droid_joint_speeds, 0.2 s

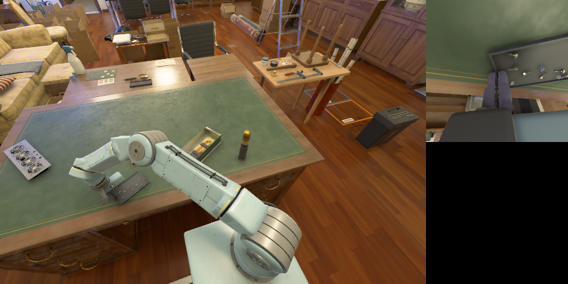R joints -34 77 39 59 -60 79 18, 450 492 778, -18 -12 -98, 50 -87 1, 3. Torso joints 544. Base. Camera 14 161 1528, 62 -19 -76, -30 -95 0

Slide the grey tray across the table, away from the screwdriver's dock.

[-0.17, 0.12, -0.05, -0.39, 0.06, 0.20, 0.06, 1.00, 0.000, 0.000, 0.000, 0.00]
